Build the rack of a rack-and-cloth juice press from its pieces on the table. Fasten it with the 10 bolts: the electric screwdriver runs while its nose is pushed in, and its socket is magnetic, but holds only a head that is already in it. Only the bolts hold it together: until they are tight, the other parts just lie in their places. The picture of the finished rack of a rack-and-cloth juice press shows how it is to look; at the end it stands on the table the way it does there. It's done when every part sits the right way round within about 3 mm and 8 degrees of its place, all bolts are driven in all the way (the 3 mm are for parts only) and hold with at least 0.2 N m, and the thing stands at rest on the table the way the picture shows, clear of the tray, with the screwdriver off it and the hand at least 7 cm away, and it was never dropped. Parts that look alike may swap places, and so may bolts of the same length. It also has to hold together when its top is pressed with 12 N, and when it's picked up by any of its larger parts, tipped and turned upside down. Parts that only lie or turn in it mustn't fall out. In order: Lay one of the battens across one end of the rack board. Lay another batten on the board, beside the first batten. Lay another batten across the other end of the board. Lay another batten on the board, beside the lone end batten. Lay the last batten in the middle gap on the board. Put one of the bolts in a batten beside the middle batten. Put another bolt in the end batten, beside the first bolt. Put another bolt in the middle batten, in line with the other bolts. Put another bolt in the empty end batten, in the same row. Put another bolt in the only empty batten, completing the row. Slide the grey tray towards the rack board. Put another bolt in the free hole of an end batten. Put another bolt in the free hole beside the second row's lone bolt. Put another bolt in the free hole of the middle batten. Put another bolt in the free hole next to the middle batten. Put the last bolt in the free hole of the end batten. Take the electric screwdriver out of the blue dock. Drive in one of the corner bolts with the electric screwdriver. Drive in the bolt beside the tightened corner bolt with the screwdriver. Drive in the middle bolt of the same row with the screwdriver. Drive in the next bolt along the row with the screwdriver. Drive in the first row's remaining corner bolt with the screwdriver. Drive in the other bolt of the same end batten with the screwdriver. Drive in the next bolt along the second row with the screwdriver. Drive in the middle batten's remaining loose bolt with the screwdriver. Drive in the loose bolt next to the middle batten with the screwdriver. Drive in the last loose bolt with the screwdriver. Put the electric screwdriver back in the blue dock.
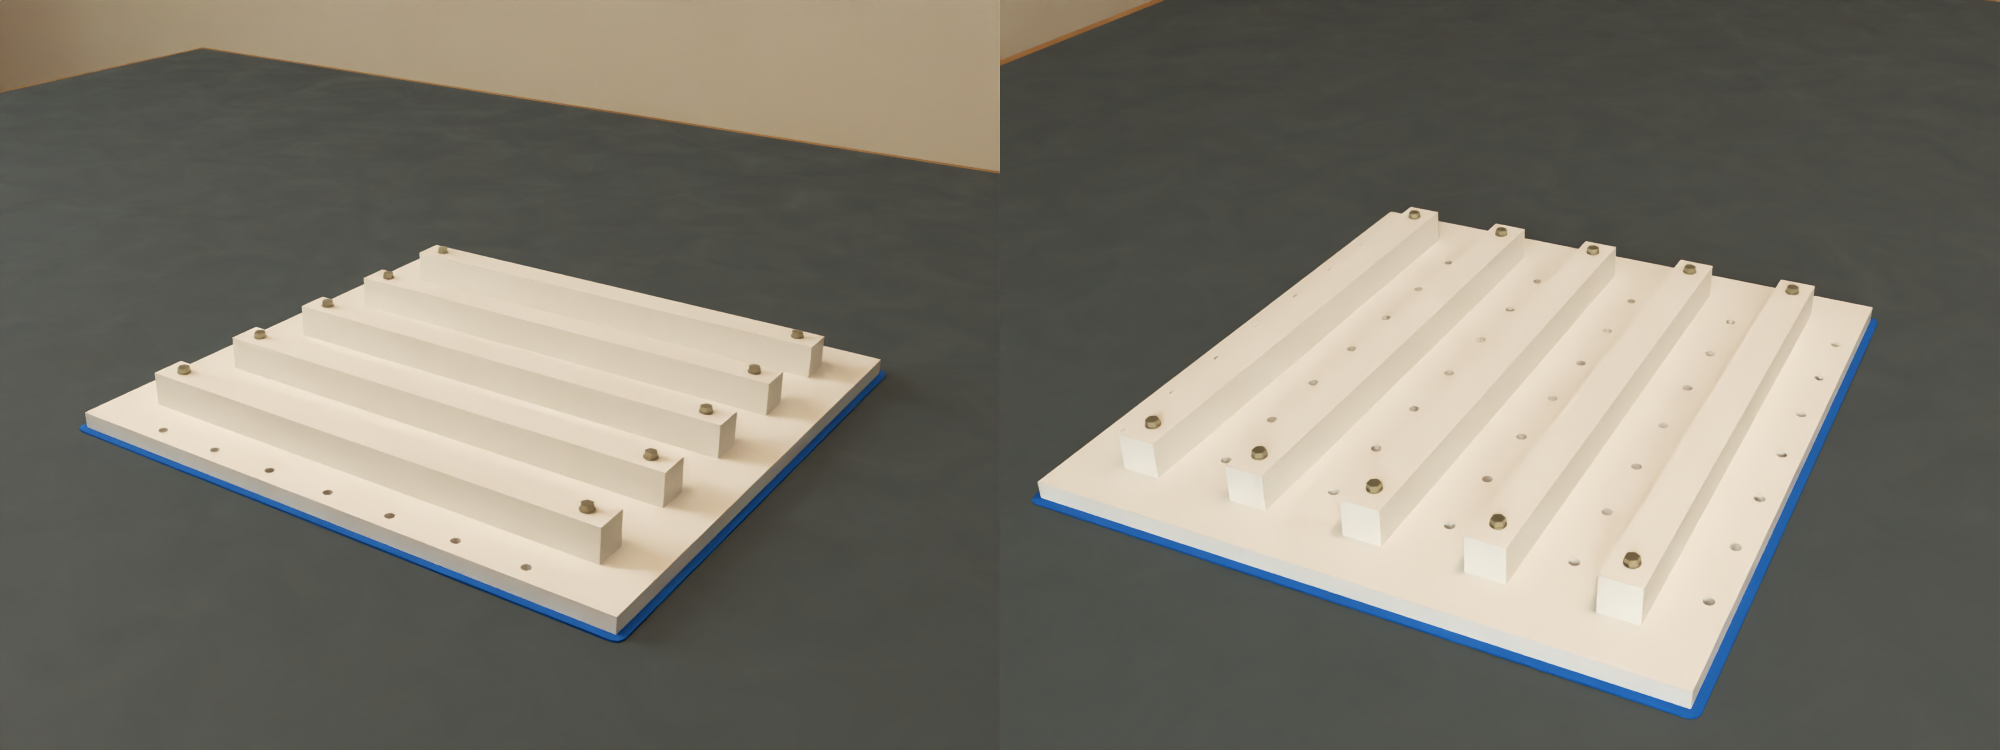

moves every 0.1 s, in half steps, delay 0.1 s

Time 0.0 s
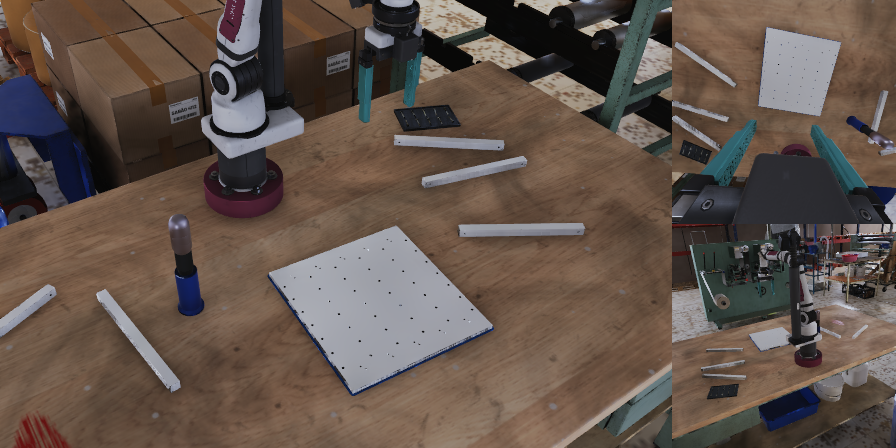C540 R525652498500600499417500444080

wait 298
R503502501
R507506501500500500491
R517518502500498500500
R527530509500496500477
R545550517500488500500
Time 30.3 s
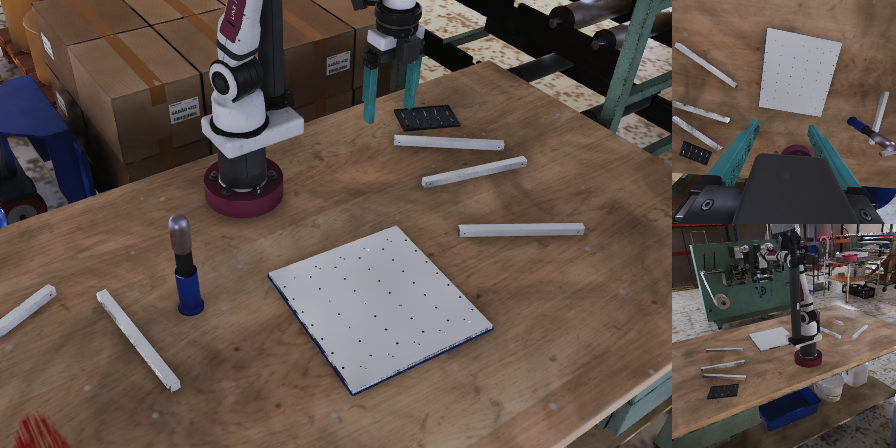C540 R527654498500600499418500443071

R559564523500480500477
R568572528499472498500
R570574527501468497491
R573576528501468497500
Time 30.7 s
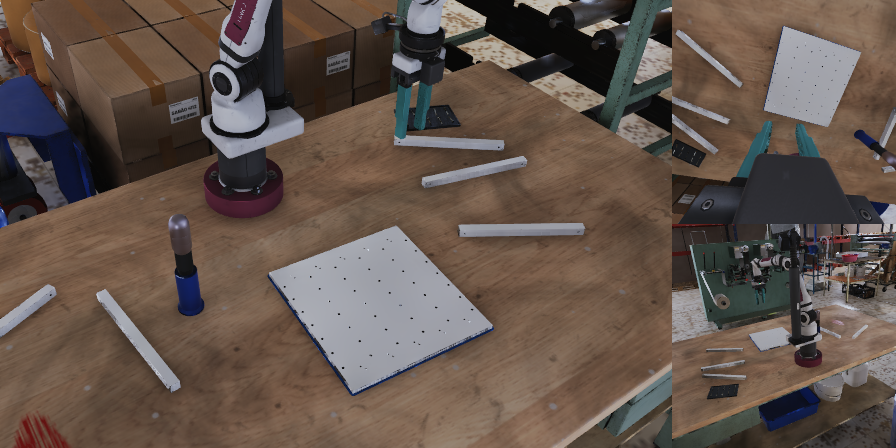C540 R538666503499600499426499433034

R576578528501468497500
R576580528501466497500
R575580527501466497500
R575578527501466497500
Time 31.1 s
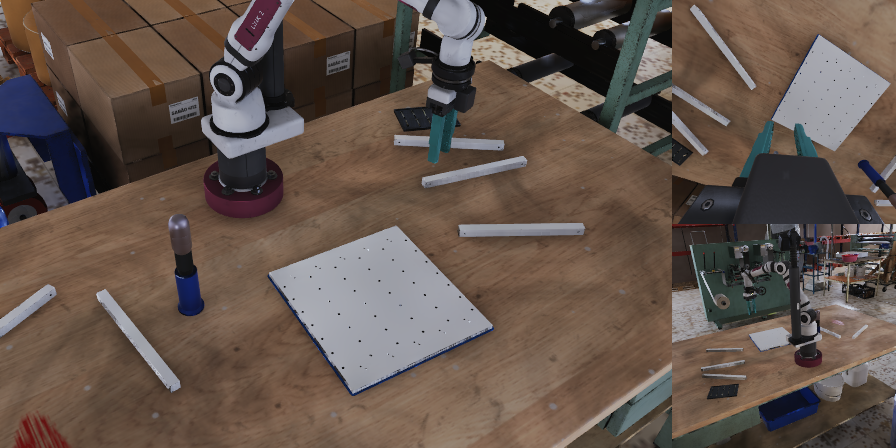C540 R553682508499600500443499418030

R574578529499466498500
R574576529500466496500
R575574527500466496500
R576572526501466497500
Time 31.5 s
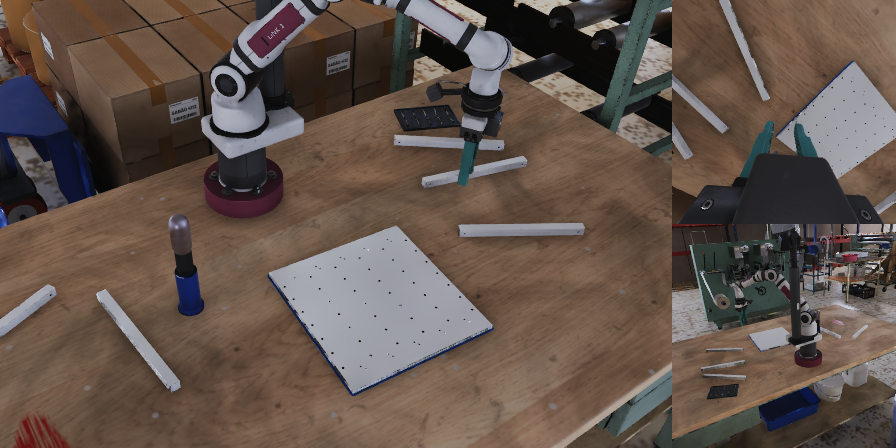C540 R568698514499600500464499407030

R579574527501466497500
R578574525500468496500
R575572524500470496500
R567566521501472497500
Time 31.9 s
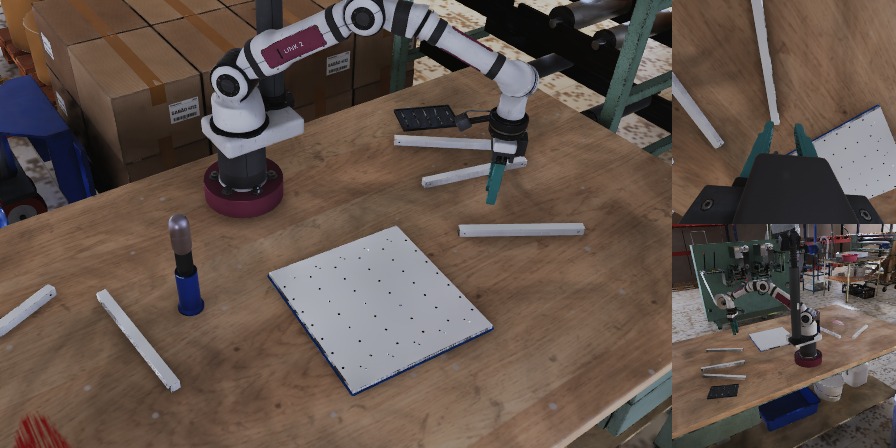C540 R584713520499600500486500401030

R558562517501476497500
R545560513500484496500
R532558506498490496500
R520546503
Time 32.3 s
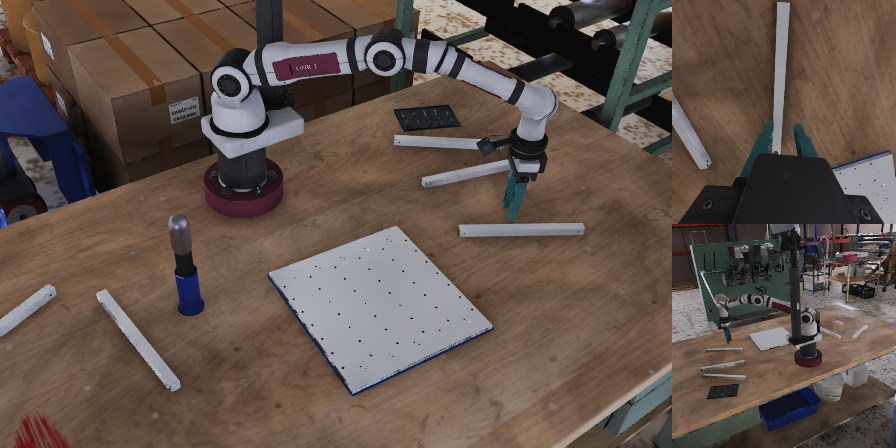C540 R595726524499600500503500400030

R512532501
R506520499501500497500
R503510496
hold
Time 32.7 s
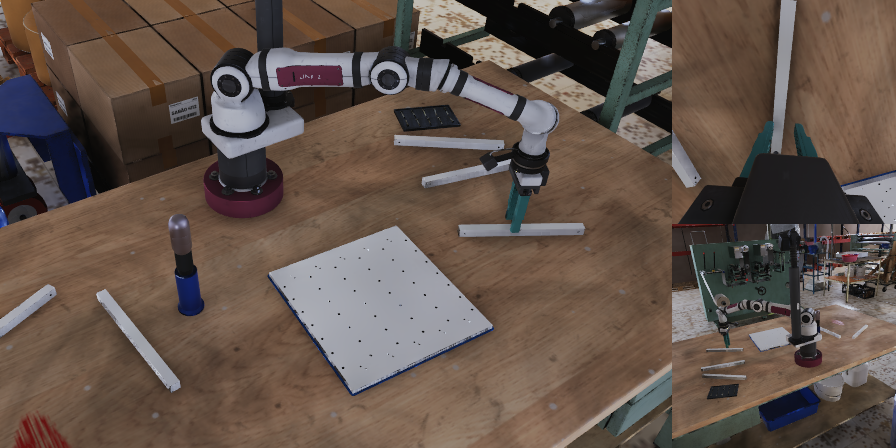C540 R598734524500600500505500400030

hold
hold
hold
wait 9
R500504500
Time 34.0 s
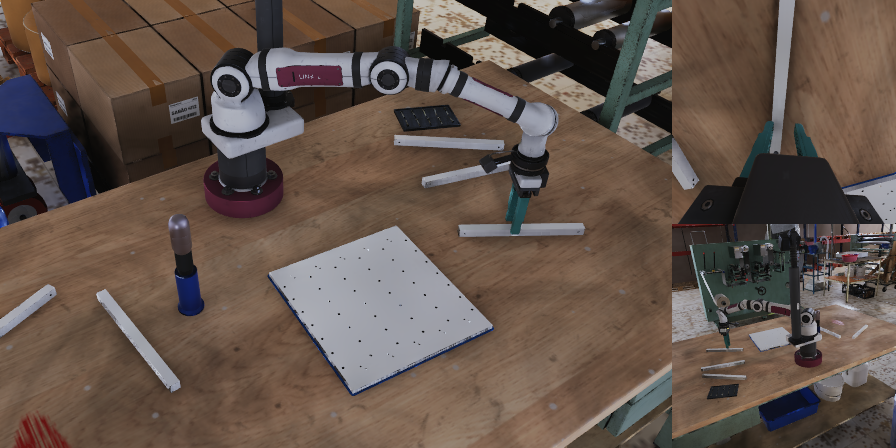C540 R598734524501600500505500400030

R500512500
R498516501
R498514501
R499510503
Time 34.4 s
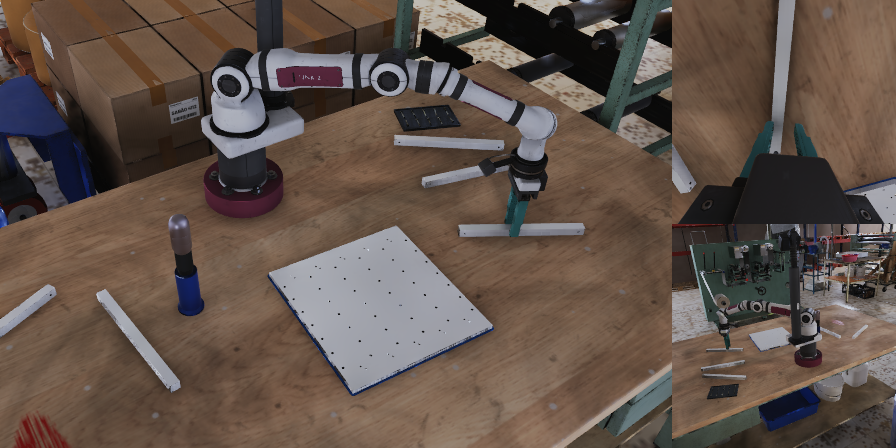C540 R598737524501600500505500400030

R500506504
R499506507
R501508511
R500512513
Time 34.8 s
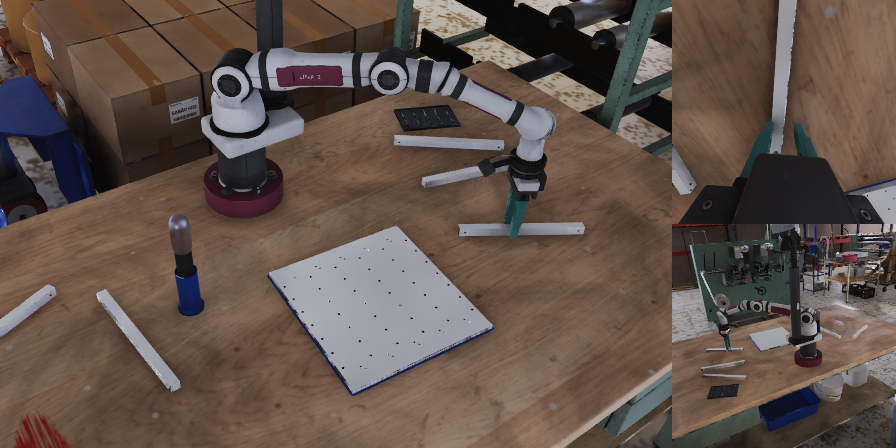C540 R598737525501600500505500400030

R500514513
R499518512
R500518509
R499510512
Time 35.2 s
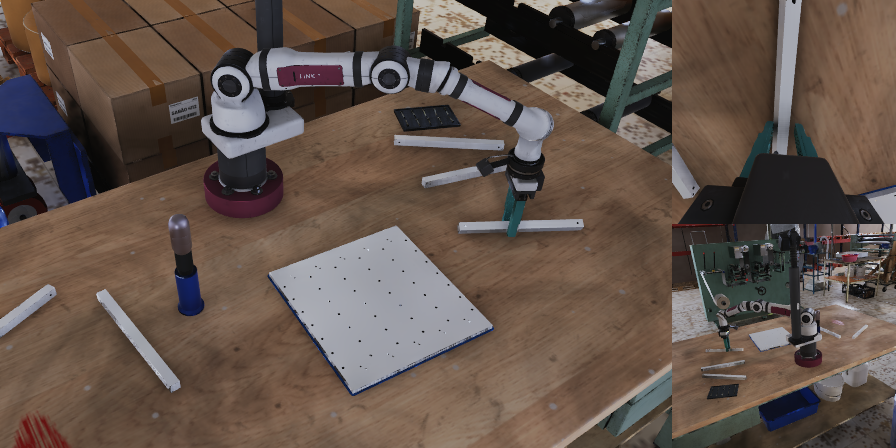C540 R597739527500600500505500400030

R499506512
hold
hold
hold
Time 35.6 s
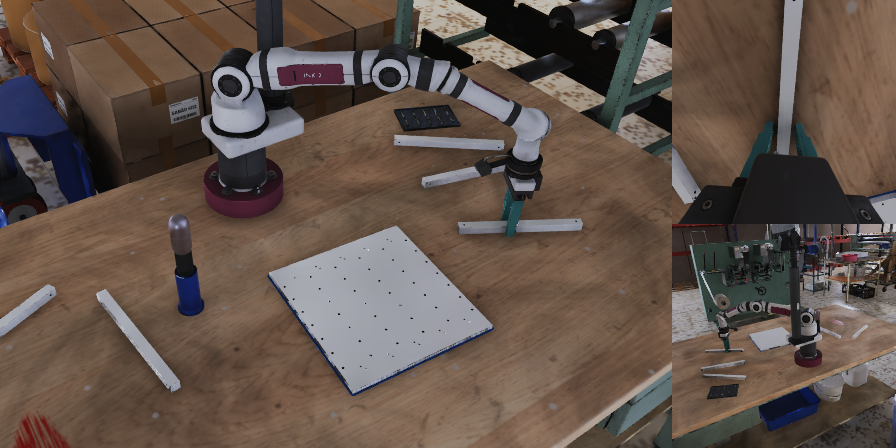C540 R597740529501600500505500400030

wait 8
R500500500500500500470
hold
hold
hold
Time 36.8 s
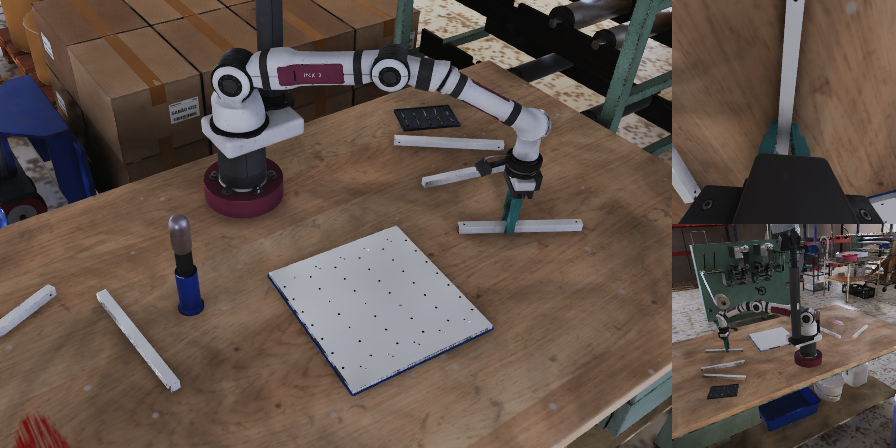C540 R597740529501600500505500400017

hold
R500496500
R500492500
R501482502
R501476502
R500476500
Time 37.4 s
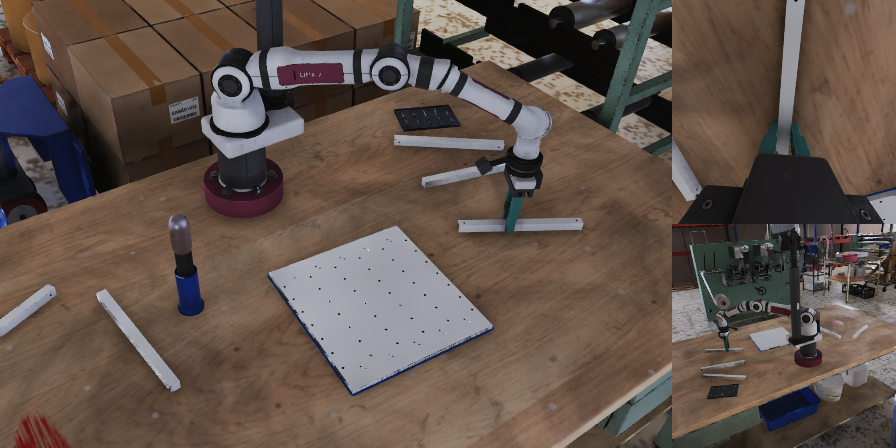C540 R597739529501600500505500400017

R500484500
R500490500
hold
hold
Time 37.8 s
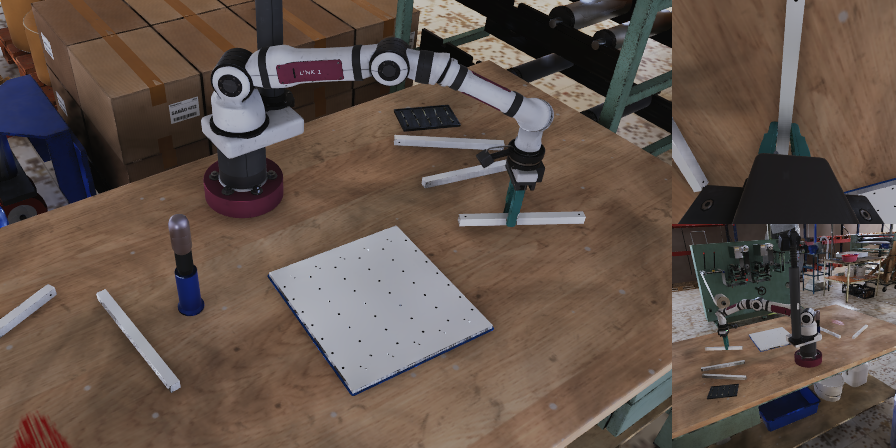C540 R597735529500600500505500400017

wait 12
R500496500
R500490500
R496480497500502500500
R487470493500504500500
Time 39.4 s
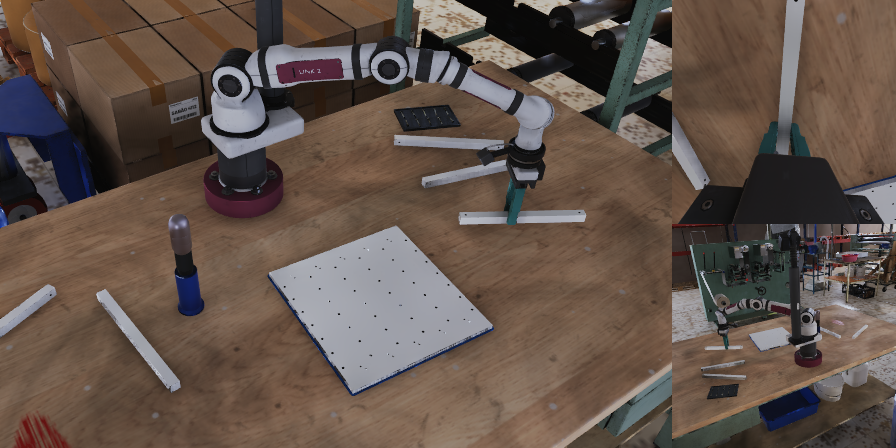C540 R597734529501600500505500400017

R476466483500510500500
R460468475501520502500
R449478468501530502500
R444486466501536502500
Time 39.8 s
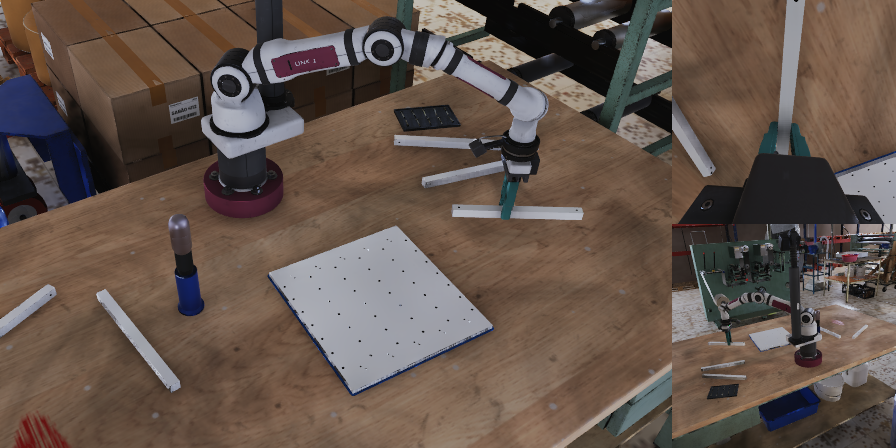C540 R592727525501600500494500400017

R441492465499538503500
R441494465499538503500
R443494464499538503500
R443494464500538500500
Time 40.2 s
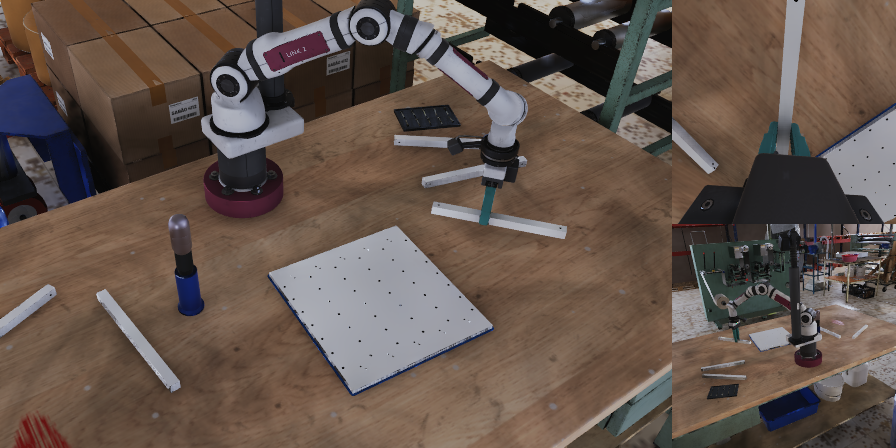C540 R580726518501600500469500405017

R442496462500538500500
R444498461501538502500
R447500462499538503500
R446500460499538503500
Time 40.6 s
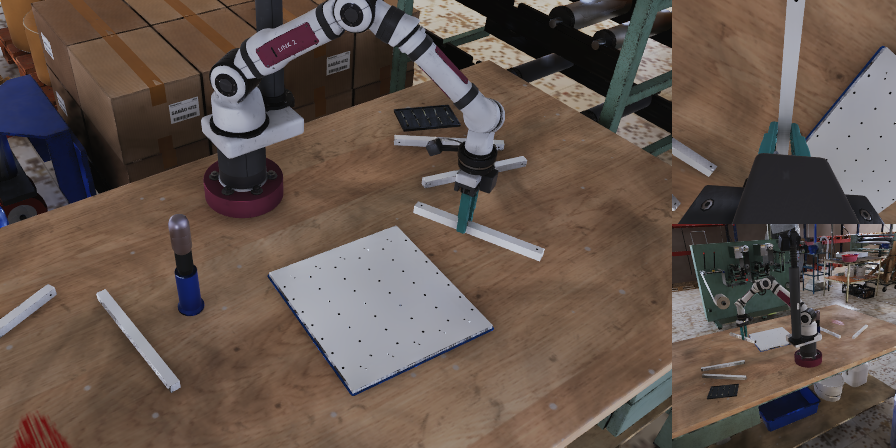C540 R568725511501600500444501417017

R446500460501538502500
R445502463501538502500
R444506461498538501500
R443512460498538501500
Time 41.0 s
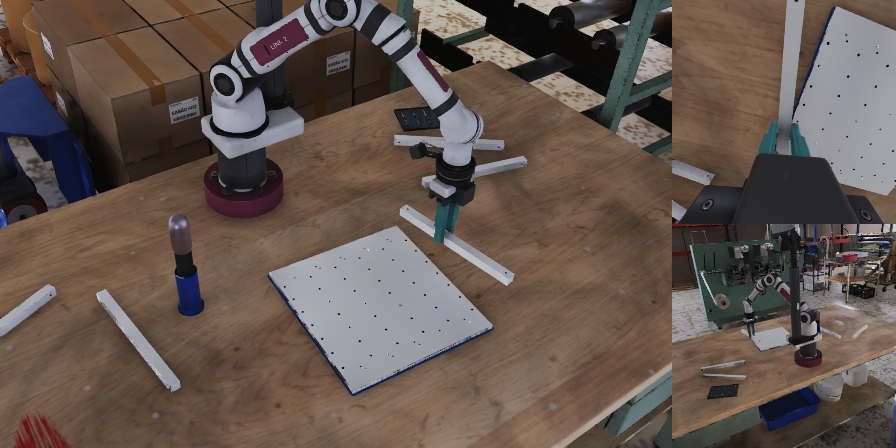C540 R557725503501600500424501435017

R447526462501532502500
R460542471501520502500
R476546483498510501500
R488534495
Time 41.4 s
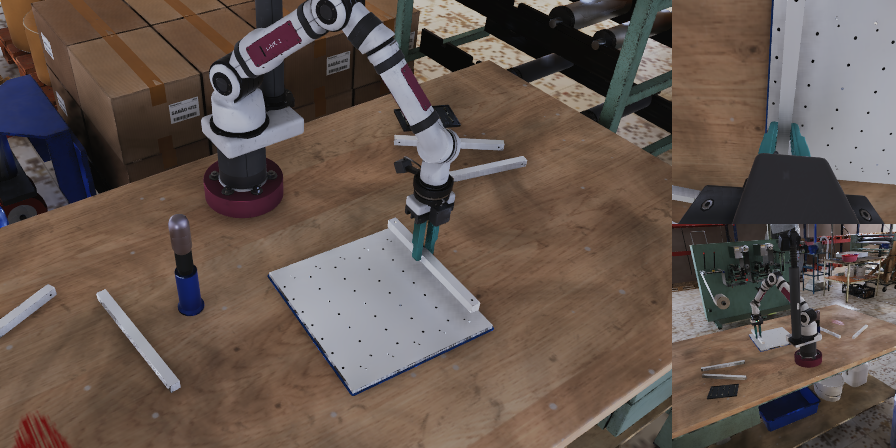C540 R548732496500600501413500451017

R497520499
R500512500
R500506500
R500502500
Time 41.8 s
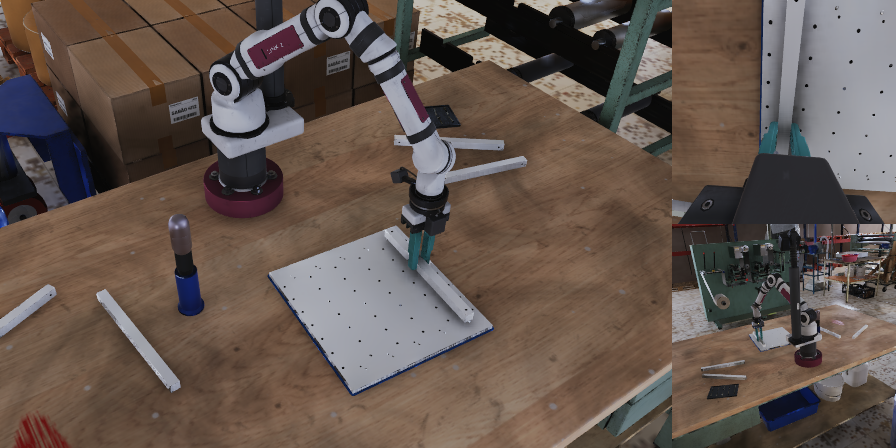C540 R547736496500600500413500451017

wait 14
R500500500
R500502500
R502504499
R502506499
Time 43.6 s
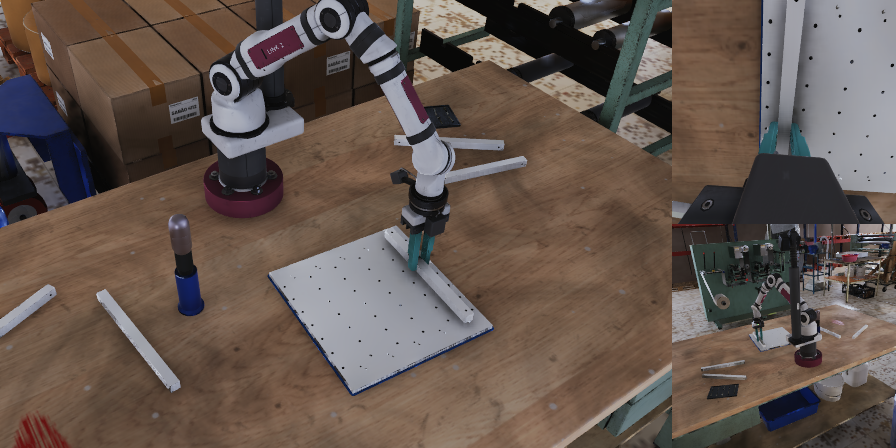C540 R547737496500600500413500451017

R500508500
R500508500
R500506500
hold
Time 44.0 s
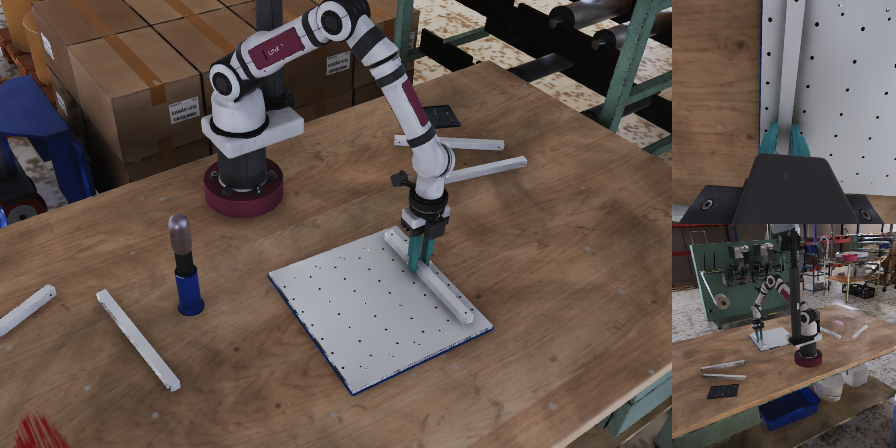C540 R547738496500600499413500451017

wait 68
R500502500500500500514
R500504500500500500513
hold
hold
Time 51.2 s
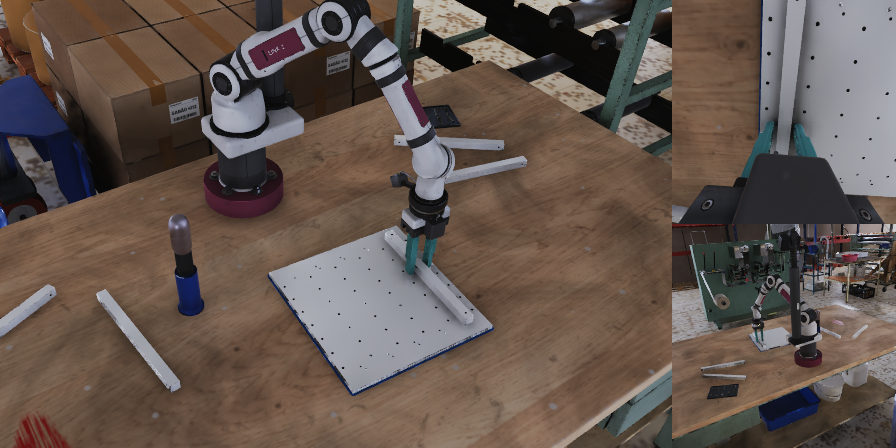C540 R547738496500600499413500451030

hold
R500492500
R501482502
R503466505
R503450510500498500500
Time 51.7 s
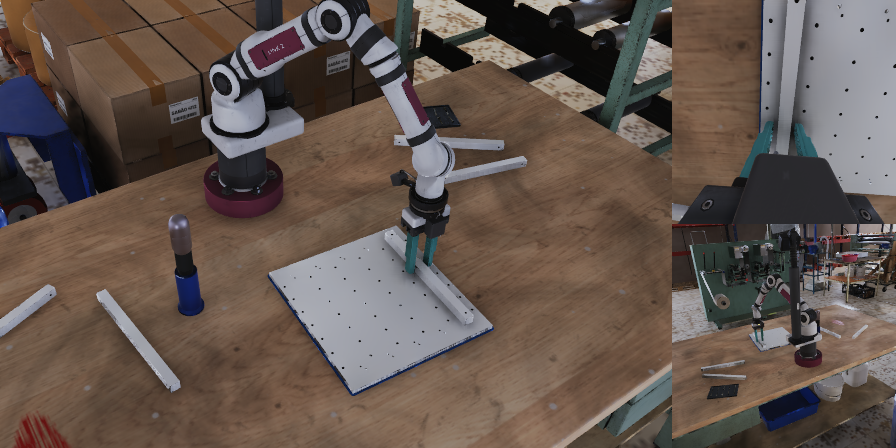C540 R547737496501600499413500451030

R510450528500488500500
R521462554500476500500
R530478570501468502500
R531488572501464502500
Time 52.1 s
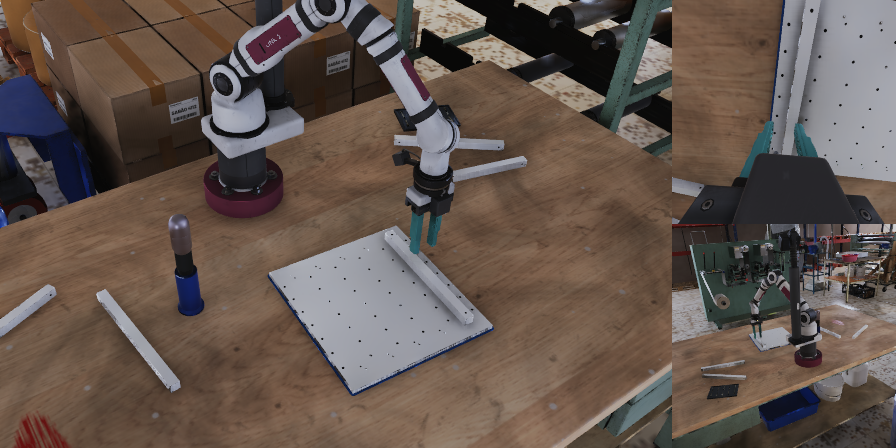C540 R549728502501600499417500444030

R531496569503462501500
R531500572502460499500
R531502572502460499500
R529500573502462499500
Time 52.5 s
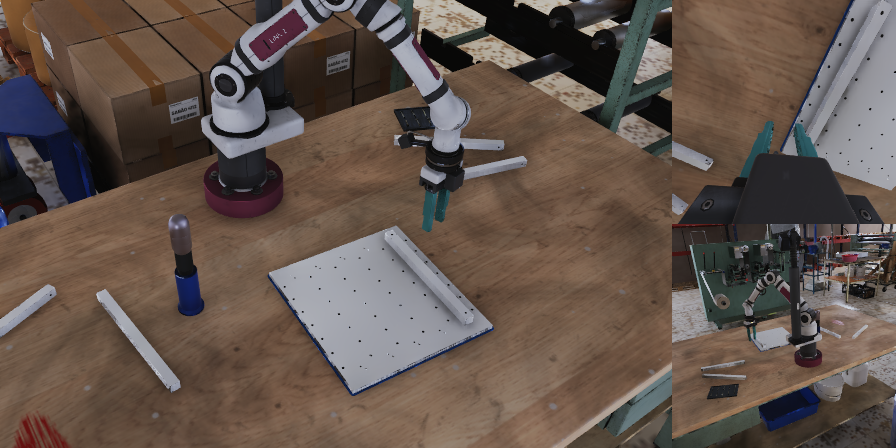C540 R555726514500600499432499427030

R526498572503462501500
R529498573500462500500
R531496572502462499500
R531496572502462499500
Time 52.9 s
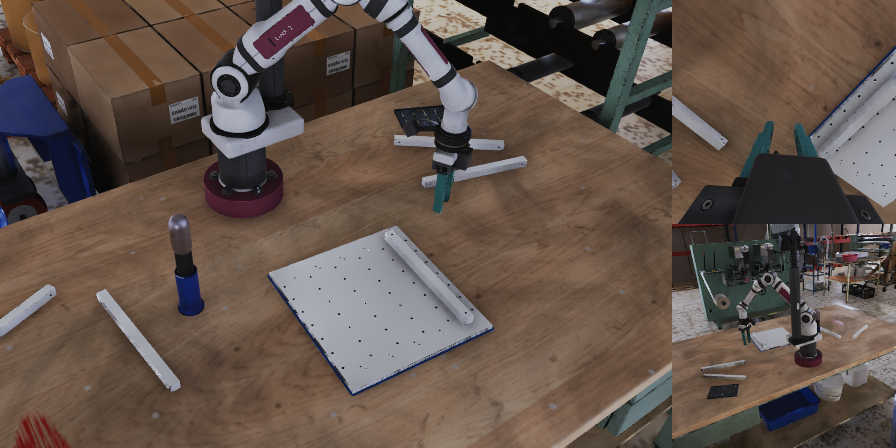C540 R561726531500600499457499410030

R531498572502460499500
R533502573502460499500
R534504575502462499500
R534506575502462499500
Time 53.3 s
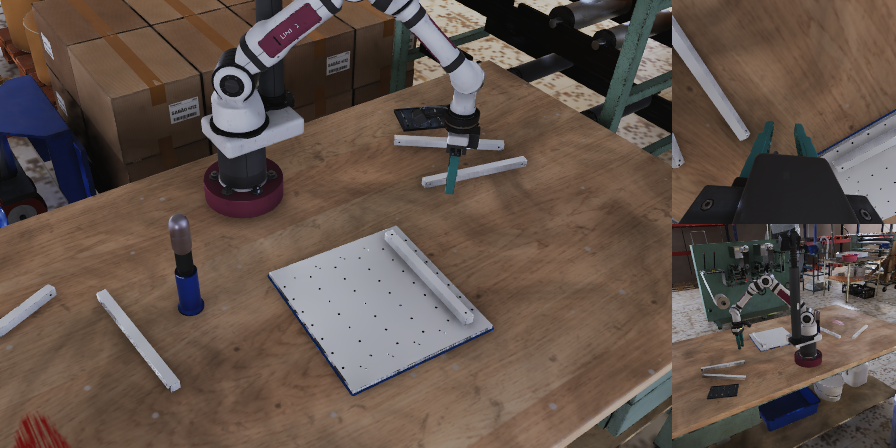C540 R568725546500600499484499401030

R531506574502462499500
R531502572502462499500
R531502572502462499500
R530506575502462499500
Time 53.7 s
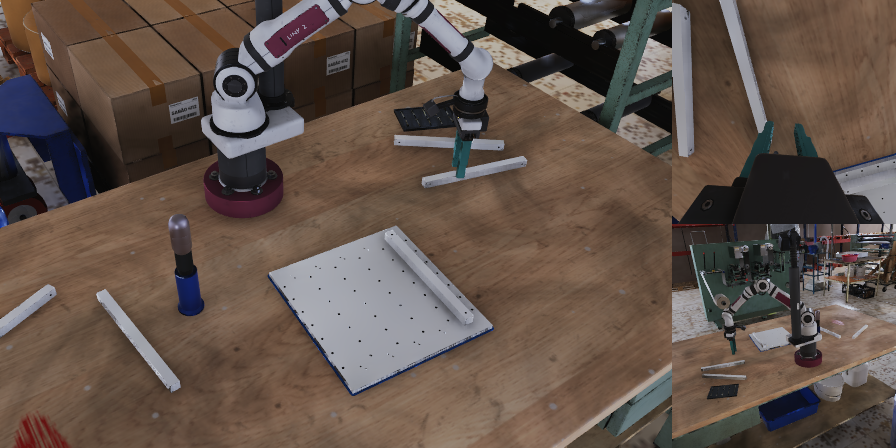C540 R574726561500600499511499401030

R528520571502468499500
R524536560502476499500
R518540538
R509534518502496499500
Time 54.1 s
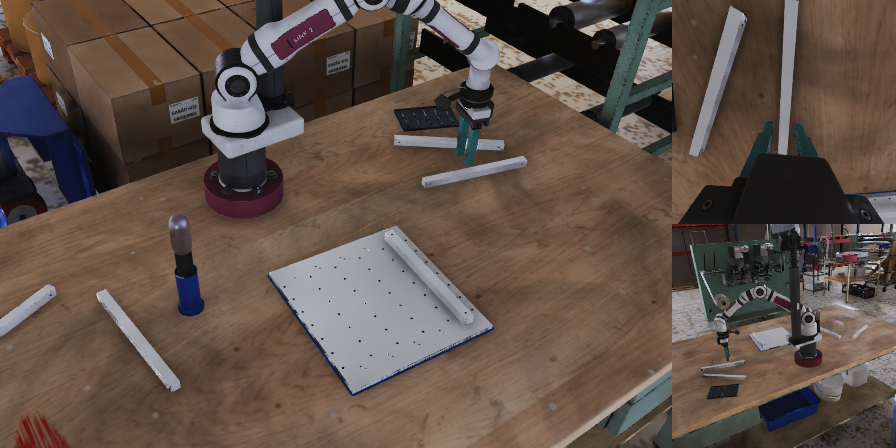C540 R580730575500600499533500406030

R504522503
R501514497
hold
R499502498
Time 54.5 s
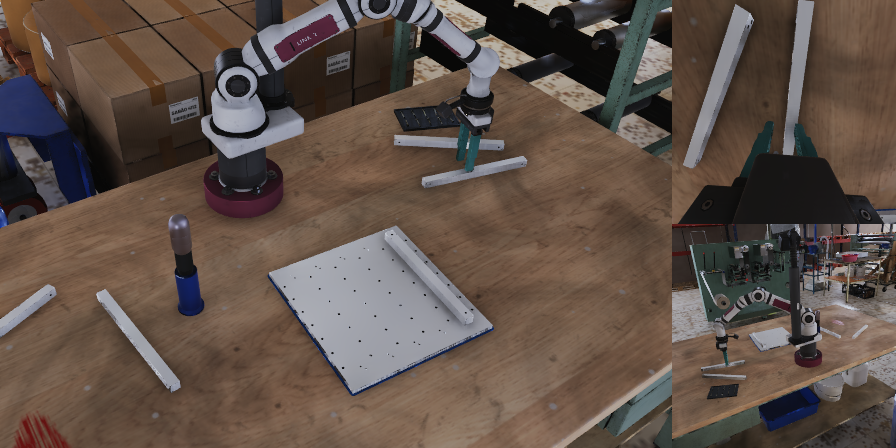C540 R581735577500600500535500406030

hold
hold
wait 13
R500502500
R500506500
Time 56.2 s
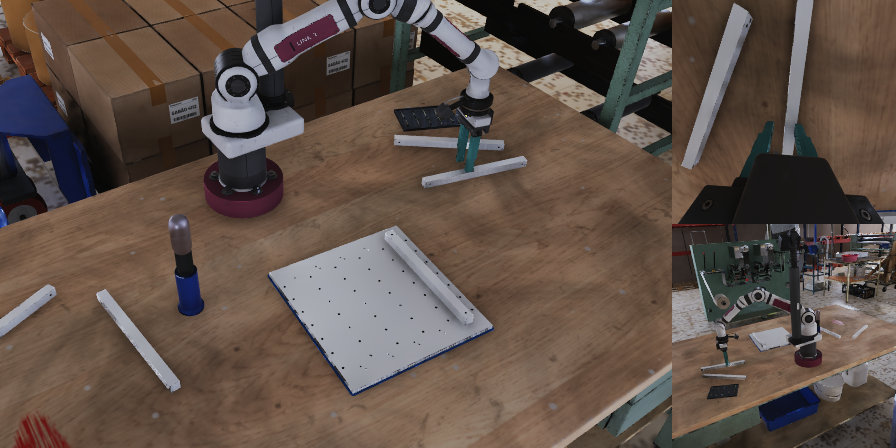C540 R581735577500600500535500406030

R500510500
R500510500
R500510500
R501506497
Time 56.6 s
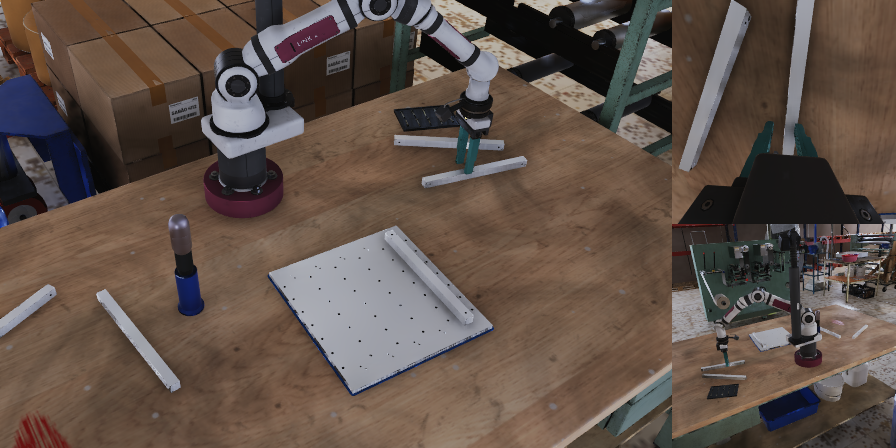C540 R581737577500600500535500406030

R502506495
R503508489
R504512487
R503514489
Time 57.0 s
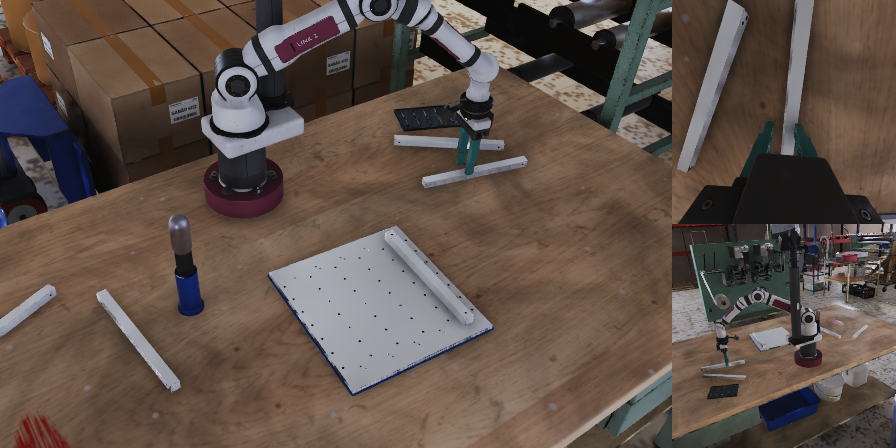C540 R581737576500600500534500406030

R503516492500498500500
R503518492
R503514489
R503506489
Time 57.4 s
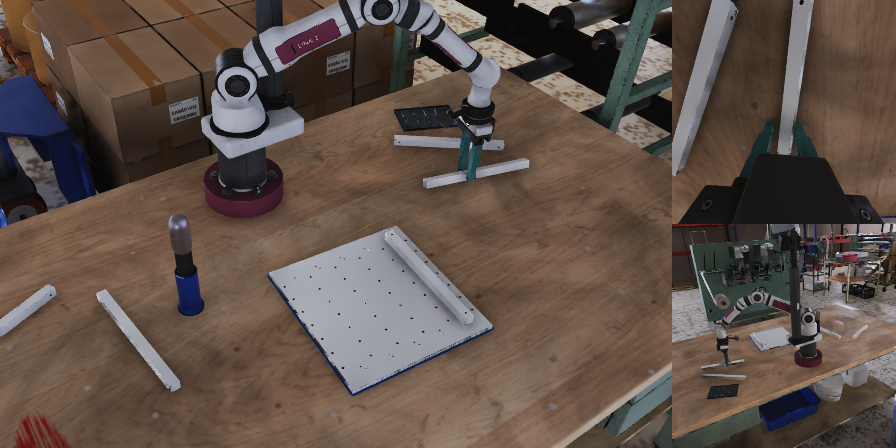C540 R582739573500600500535499406030

R503504492
R503502496
hold
hold
